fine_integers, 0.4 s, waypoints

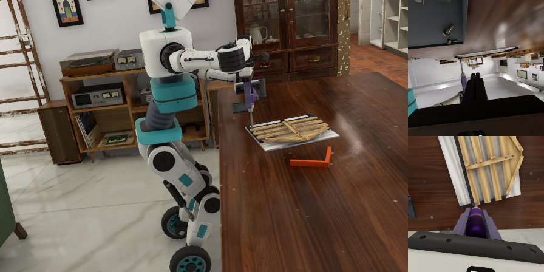R 332 -240 136, 0 -1 -100, -39 -92 1, 35. L 431 -18 90, -4 -99 -13, 100 -4 0, 2. Base. Camera -128 -1794 663, 14 92 -37, 97 -20 -13
33210,-23962,13645,30718,-6274,41,3526,43108,-1777,8953,13344,12872,-11697,170,0,0,0

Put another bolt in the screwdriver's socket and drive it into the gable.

33209,-23964,13445,30757,-6297,29,45,43039,-1894,8884,13387,12891,-11707,0,0,-1,-2
